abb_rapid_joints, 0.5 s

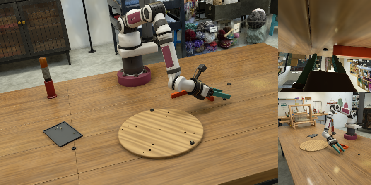R joints -11 65 92 58 76 4, 379 290 29, -14 88 -46, -99 -16 0, 42. Camera 1395 -280 634, -88 19 -45, 25 96 -10
MoveAbsJ [-10.8,65.4,91.8,58.1,75.9,4.1], vmax, fine, tool0;
g_MoveTo 42.0;

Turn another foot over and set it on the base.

MoveAbsJ [-10.8,66.3,91.1,57.9,75.9,4.2], vmax, fine, tool0;
g_MoveTo 26.0;
